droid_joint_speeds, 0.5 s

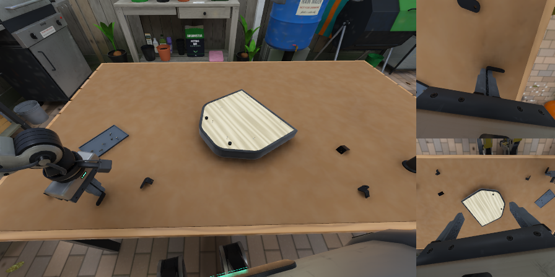R joints 141 45 -98 98 -49 111 -124, 345 -201 447, 2 2 -100, -5 100 2, 102. L joints 87 62 -114 118 -104 67 -52, 356 260 25, 0 -1 -100, -93 36 0, 2. Torso joints 370. Base. Head -11 50. Camera 115 -15 479, 63 -13 -77, -19 -98 0

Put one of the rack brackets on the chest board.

[-0.14, -0.19, 0.05, 0.06, -0.06, -0.34, -0.12, 0.84, 0.11, -0.01, 0.21, -0.14, 0.64, 0.18, 0.10, 1.00, -0.001, 0.000, 0.000, 0.000, 0.00, 0.00]
